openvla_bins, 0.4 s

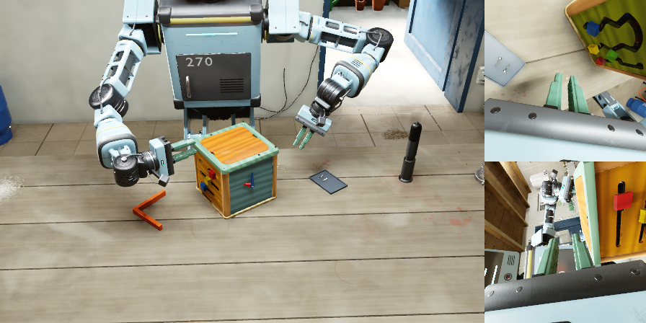R -152 -43 1481, 84 -33 43, 3 82 58, 24. L 193 -60 1677, -44 78 45, -86 -51 5, 11. Base. Camera 1049, -2 -82 -57

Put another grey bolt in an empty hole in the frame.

128 128 128 128 128 128 55 177 162 144 49 176 140 49 128 128 128
